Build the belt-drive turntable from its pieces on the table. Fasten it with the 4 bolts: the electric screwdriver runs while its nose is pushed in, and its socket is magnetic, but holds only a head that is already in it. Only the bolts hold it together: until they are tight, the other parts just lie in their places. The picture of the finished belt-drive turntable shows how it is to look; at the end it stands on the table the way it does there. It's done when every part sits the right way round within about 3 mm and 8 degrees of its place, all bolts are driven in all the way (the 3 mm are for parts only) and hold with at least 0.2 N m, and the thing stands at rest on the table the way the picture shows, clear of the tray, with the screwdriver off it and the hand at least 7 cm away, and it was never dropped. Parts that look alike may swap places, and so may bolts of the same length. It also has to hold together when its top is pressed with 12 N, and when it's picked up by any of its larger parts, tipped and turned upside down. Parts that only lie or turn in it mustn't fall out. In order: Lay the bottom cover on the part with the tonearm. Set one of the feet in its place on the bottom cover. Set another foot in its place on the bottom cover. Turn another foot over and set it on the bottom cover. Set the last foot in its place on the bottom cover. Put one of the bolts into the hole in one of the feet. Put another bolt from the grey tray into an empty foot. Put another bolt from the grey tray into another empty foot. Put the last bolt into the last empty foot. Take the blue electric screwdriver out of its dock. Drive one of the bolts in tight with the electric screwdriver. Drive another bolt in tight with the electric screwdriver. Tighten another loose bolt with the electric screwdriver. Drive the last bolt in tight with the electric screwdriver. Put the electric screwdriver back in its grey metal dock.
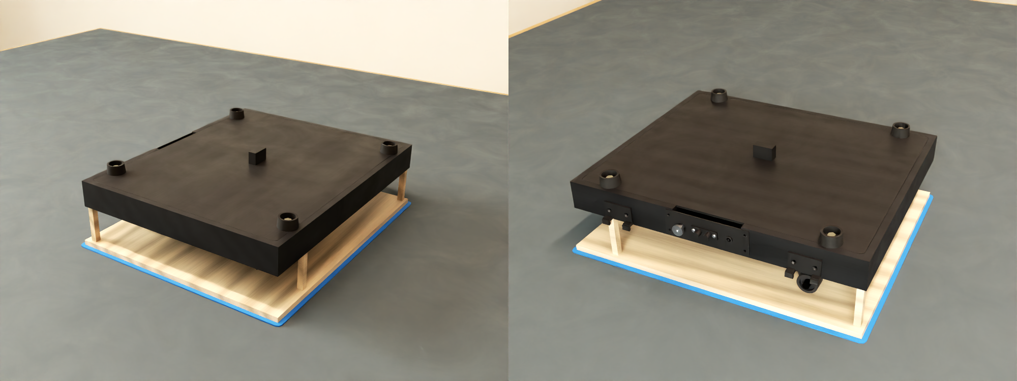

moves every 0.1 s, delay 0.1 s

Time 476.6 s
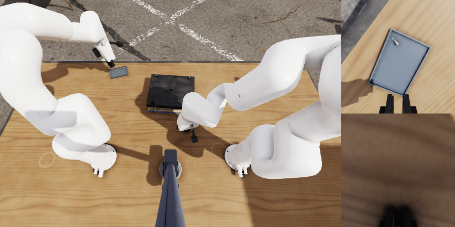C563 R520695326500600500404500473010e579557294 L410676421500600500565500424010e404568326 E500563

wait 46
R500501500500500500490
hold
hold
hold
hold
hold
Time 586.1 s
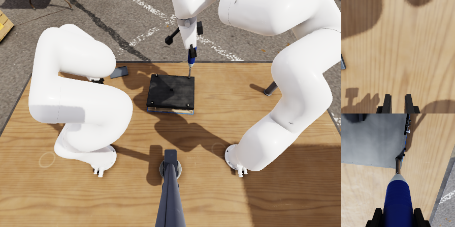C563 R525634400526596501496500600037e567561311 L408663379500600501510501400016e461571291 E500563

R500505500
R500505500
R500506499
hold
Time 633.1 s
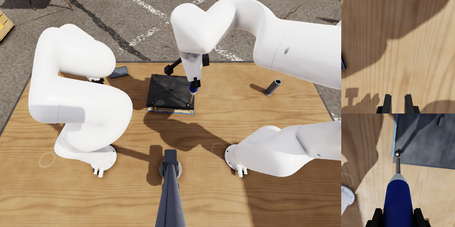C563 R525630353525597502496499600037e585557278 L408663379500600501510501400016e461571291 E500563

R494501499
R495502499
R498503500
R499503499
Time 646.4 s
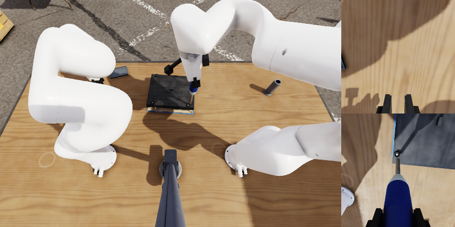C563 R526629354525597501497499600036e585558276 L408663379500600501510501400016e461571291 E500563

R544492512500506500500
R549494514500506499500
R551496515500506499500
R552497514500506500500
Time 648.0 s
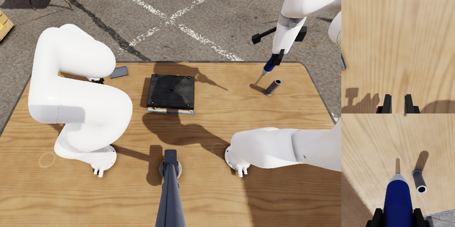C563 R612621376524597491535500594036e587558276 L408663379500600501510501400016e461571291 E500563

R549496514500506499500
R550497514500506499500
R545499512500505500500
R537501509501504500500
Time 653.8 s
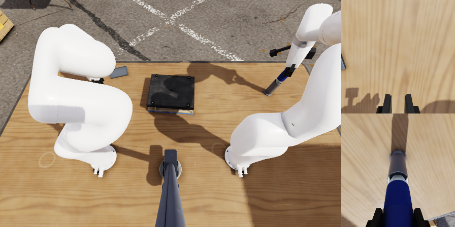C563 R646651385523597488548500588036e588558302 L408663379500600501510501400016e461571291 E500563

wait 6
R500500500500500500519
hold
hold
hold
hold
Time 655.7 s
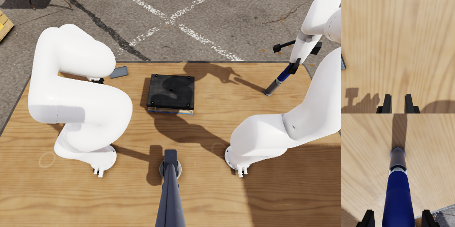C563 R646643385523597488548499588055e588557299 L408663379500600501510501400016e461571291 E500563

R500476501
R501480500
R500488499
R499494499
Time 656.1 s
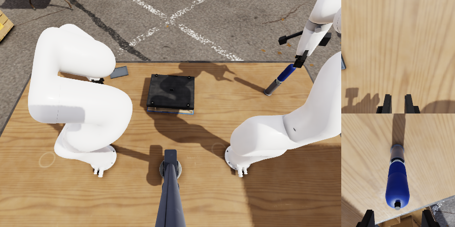C563 R646633385523597489548499588055e587557297 L408663379500600501510501400016e461571291 E500563

hold
hold
hold
hold
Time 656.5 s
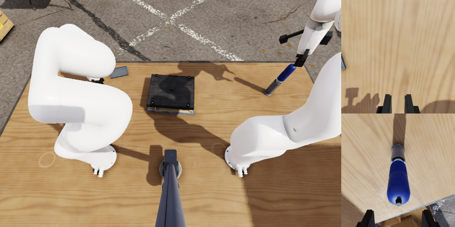C563 R646632385523597488548500588055e587557297 L408663379500600501510501400016e461571291 E500563

hold
hold
hold
hold
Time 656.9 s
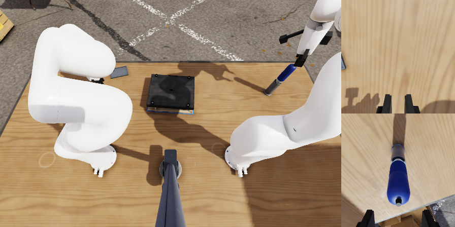C563 R646632385523597488548500588055e587557297 L408663379500600501510501400016e461571291 E500563

hold
hold
hold
hold
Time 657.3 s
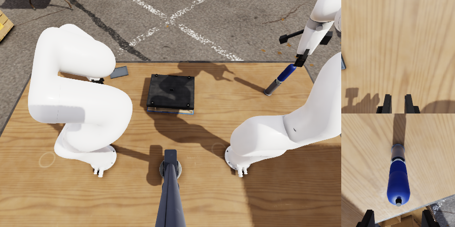C563 R646632385523597488548500588055e587557297 L408663379500600501510501400016e461571291 E500563

done
